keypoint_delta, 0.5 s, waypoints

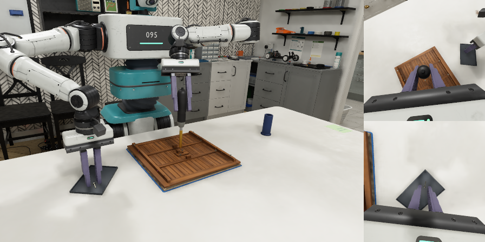R -255 442 644, 0 100 0, -84 0 -54, 20. L 10 252 802, 9 87 -48, -98 0 -18, 34. Base. Camera 457, 1 35 94, 100 -3 0

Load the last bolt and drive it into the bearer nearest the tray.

R499488501495499494507499502 L499499500535501508468501496 B500500500
